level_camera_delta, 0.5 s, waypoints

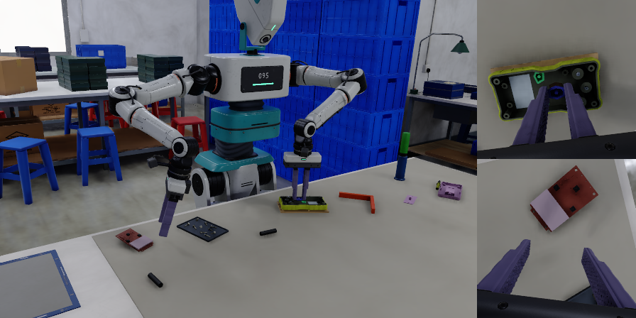R -216 586 1140, -27 96 -5, -19 0 98, 78. L 241 593 1413, 0 100 0, -100 0 -6, 24. Base. Camera 1401, 1 31 95, 100 -3 0

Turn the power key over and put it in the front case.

R434510473498585492500 L500500500500500500497 B500500500
